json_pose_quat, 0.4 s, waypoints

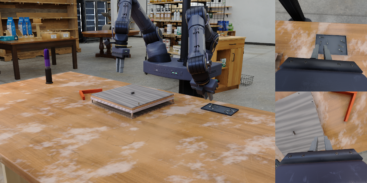R 544 -59 147, 9 -1 -100, -28 -96 -2, 21. L 436 411 62, -64 -3 -77, 1 100 -5, 16. Base. Camera 1568 932 431, -74 -62 -27, -64 76 0
{"right": {"position": [0.544, -0.059, 0.147], "rotation": [0.002, -0.989, 0.141, -0.047], "gripper": 0.021}, "left": {"position": [0.436, 0.411, 0.062], "rotation": [0.337, -0.014, -0.941, 0.019], "gripper": 0.016}, "base": [0.000, 0.000, 0.000]}

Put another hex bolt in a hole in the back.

{"left": {"position": [0.400, 0.437, 0.035], "rotation": [0.382, 0.010, -0.924, 0.008], "gripper": 0.015}}
